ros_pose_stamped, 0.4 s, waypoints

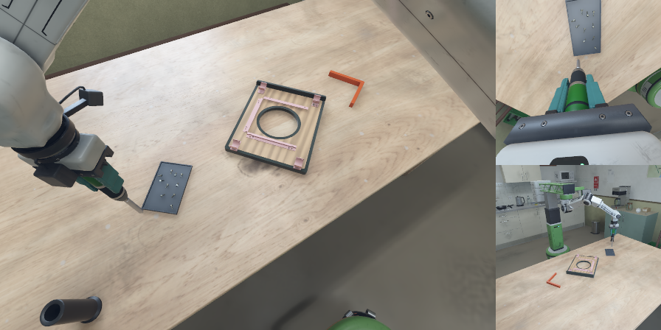R 794 293 187, 0 0 -100, -60 -80 0, 31. Base. Head -31 59. Camera 500 160 559, 44 -27 -86, -52 -85 0
pose: {position: {x: 0.7940, y: 0.2933, z: 0.1874}, orientation: {x: 0.949, y: -0.315, z: -0.001, w: 0.001}}
gripper: {position: 0.0308}
base: {forward: 0.0000, left: 0.0000, turn_left: 0.000}
head: {pan: -0.546, tilt: 1.033}

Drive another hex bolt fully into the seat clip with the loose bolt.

pose: {position: {x: 0.7943, y: 0.2933, z: 0.1981}, orientation: {x: 0.949, y: -0.315, z: -0.001, w: 0.001}}
gripper: {position: 0.0004}
base: {forward: 0.0000, left: 0.0001, turn_left: 0.000}
